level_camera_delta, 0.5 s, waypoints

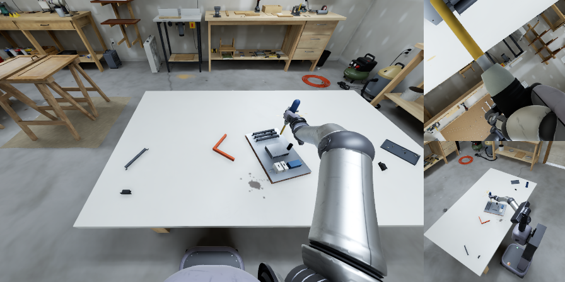R 427 474 595, 70 7 71, -71 15 69, 0, tips 14 56 98, 18 60 105, 4 32 102, -10 44 100. Base. Head 0 50. Camera 1406, 0 76 65, 100 0 0

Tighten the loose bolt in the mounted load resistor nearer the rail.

R496508500500500500500t501512492i500492498m500497499r500500500 B500500500
